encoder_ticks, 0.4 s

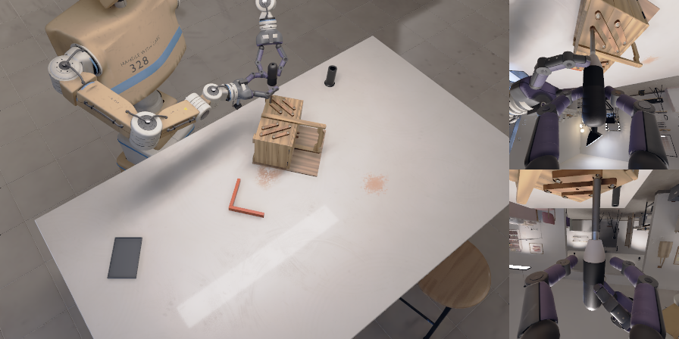R joints 75 5 -99 87 6 -23 -12, 480 181 1042, 49 85 -19, -86 50 1, 50, tips 0 -34 146, 0 32 146. L joints 106 52 -89 111 -58 4 16, 480 191 1081, 43 -50 -75, 75 66 -1, 28, tips 0 22 145, 0 -23 146. Torso joints 510. Base. Camera 996 -780 2135, -28 47 -84, 85 52 0
2905,2109,918,3033,2119,1790,1915,50,0,-34,146,0,32,146,3250,2645,1039,3312,1392,2092,2226,28,0,22,145,0,-23,146,510,0,0,2048

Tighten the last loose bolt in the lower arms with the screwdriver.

2901,2108,916,3027,2122,1795,1912,50,0,-34,146,0,33,146,3242,2645,1035,3312,1396,2087,2222,13,0,-5,133,0,18,124,510,0,0,2048
